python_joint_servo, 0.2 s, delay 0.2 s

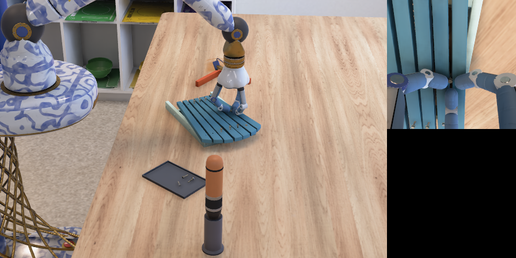R joints -15 58 -4 75 4 47 4, 611 123 35, 0 0 -100, 100 10 0, 12, tips 0 -14 132, 12 7 132, -12 7 133. Torso joints 530. Base. Camera 632 -1567 903, -7 87 -48, 100 8 0
arm.servo_j([-0.262, 1.008, -0.070, 1.313, 0.076, 0.825, 0.076])
arm.gripper.move(0.012)
arm.move_thumb(0.000, -0.014, 0.132)
arm.move_index(0.012, 0.007, 0.132)
arm.move_middle(-0.012, 0.007, 0.133)
torso.move(0.530)
base.move(0.000, 0.000, 0.000)

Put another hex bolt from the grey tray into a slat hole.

arm.servo_j([-0.262, 1.008, -0.069, 1.313, 0.075, 0.825, 0.074])
arm.gripper.move(0.000)
arm.move_thumb(0.000, -0.007, 0.132)
arm.move_index(0.006, 0.004, 0.132)
arm.move_middle(-0.005, 0.003, 0.133)
